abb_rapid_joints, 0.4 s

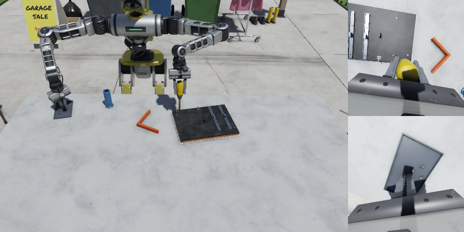R joints 78 73 -100 95 -96 69 -26, 404 -413 15, 0 0 -100, 76 -65 0, 6. L joints 101 62 -102 119 -107 76 -115, 457 255 164, 37 3 -93, 9 -100 0, 37. Torso joints 359. Base. Camera 1570 228 978, -75 0 -66, -1 100 0
T_ROB_R: MoveAbsJ [78.1,73.2,-99.8,95.4,-95.6,69.2,-26.0], vmax, fine, tool0;
T_ROB_R: g_MoveTo 5.5;
T_ROB_L: MoveAbsJ [100.9,62.2,-102.0,119.2,-106.6,75.5,-115.1], vmax, fine, tool0;
T_ROB_L: g_MoveTo 37.2;
Set_torso [358.8];
Set_base [0.0,0.0,0.0];

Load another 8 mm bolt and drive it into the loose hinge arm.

T_ROB_R: MoveAbsJ [78.0,73.2,-99.9,95.4,-95.6,69.1,-26.0], vmax, fine, tool0;
T_ROB_R: g_MoveTo 0.0;
T_ROB_L: MoveAbsJ [100.6,62.1,-102.2,119.0,-106.8,75.2,-115.1], vmax, fine, tool0;
T_ROB_L: g_MoveTo 27.5;
